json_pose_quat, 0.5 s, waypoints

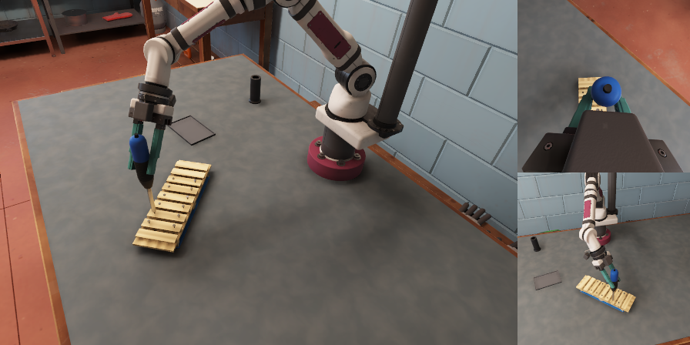R 557 -36 186, 44 37 -82, 64 -77 0, 34. Camera 667 580 685, -42 -63 -66, -85 53 4
{"arm": {"position": [0.557, -0.036, 0.186], "rotation": [0.102, -0.897, -0.325, -0.281], "gripper": 0.034}}

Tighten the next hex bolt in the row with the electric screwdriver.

{"arm": {"position": [0.557, -0.036, 0.184], "gripper": 0.000}}
